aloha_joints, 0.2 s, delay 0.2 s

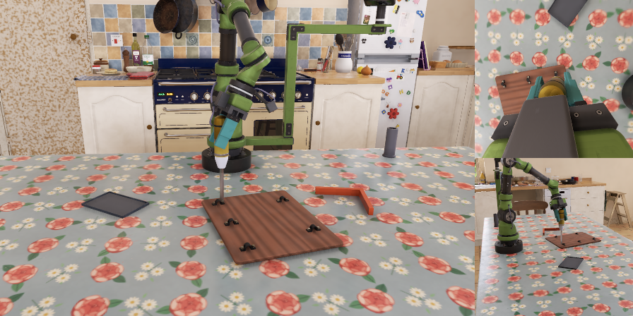R joints -23 1 -14 123 -50 66 87, 329 -42 178, 13 -42 -90, -97 -22 -4, 41. Camera 1259 -83 433, -95 9 -31, 9 100 1
[-0.405, 0.018, -0.241, 2.152, -0.865, 1.152, 1.522, 0.44]

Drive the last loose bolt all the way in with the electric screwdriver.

[-0.405, 0.016, -0.240, 2.151, -0.866, 1.156, 1.520, 0.01]
